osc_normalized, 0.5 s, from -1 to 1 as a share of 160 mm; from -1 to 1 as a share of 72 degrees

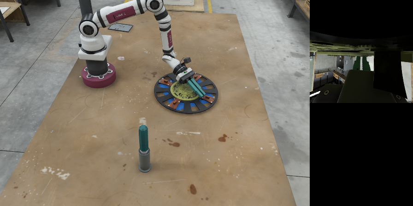R 517 -108 789, 68 -63 -38, 69 72 6, 6. Camera 385 -996 1563, -7 72 -69, 100 10 0

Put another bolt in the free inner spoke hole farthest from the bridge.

[0.001, 0.000, -0.018, 0.000, 0.000, 0.000, 1.00]
